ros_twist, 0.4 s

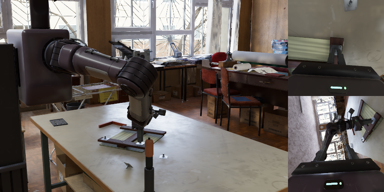R 436 -78 324, 42 91 -3, -8 0 -100, 63. L 580 122 62, 0 0 -100, -85 -52 0, 9. Base. Camera -292 -1245 651, 54 82 -21, 84 -55 0

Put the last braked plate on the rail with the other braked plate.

right_twist: {linear: {x: 0.000, y: 0.000, z: 0.000}, angular: {x: 0.00, y: 0.00, z: 0.00}}
right_gripper: {position: 0.063}
left_twist: {linear: {x: 0.004, y: -0.005, z: -0.005}, angular: {x: 0.00, y: 0.00, z: 0.00}}
left_gripper: {position: 0.000}
cmd_vel: {linear: {x: 0.000, y: 0.000}, angular: {z: 0.000}}
